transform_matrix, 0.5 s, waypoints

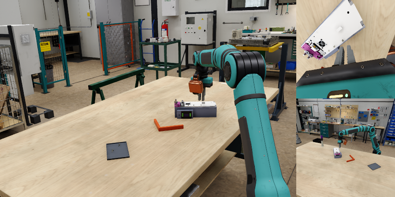R 512 -736 876, 1 -1 -100, -100 5 -1, 10. Base. Camera 75 720 1361, 45 -84 -30, -89 -45 -5
matrix: -0.049 -0.999 0.008 0.512 -0.999 0.049 -0.010 -0.736 0.010 -0.009 -1.000 0.876; gripper: 0.010
base: 0.000 0.000 0.000

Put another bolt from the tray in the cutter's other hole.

matrix: -0.051 -0.999 0.008 0.513 -0.999 0.050 -0.011 -0.737 0.011 -0.009 -1.000 0.877
base: -0.002 -0.009 0.000
